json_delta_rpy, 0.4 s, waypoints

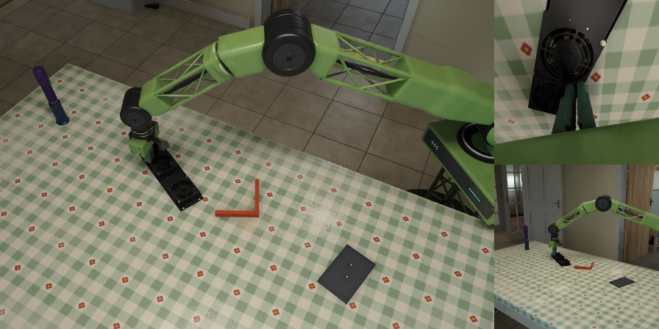R 1072 -326 23, 3 -3 -100, 57 82 -1, 6. Base. Camera 1029 597 1084, -19 -60 -78, -95 30 0

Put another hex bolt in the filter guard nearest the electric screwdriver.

{"arm": {"position": {"x": 4.0, "y": 2.0, "z": -3.0}, "rotation": {"roll": 0.6, "pitch": 0.0, "yaw": -37.3}, "grip": 0.00}}
